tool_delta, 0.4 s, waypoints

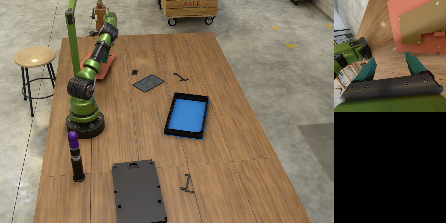R -316 1029 1781, -16 74 -66, 15 68 72, 82. Camera 1902, 2 61 79, 100 -3 0

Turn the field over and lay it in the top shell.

R511507496480472462500
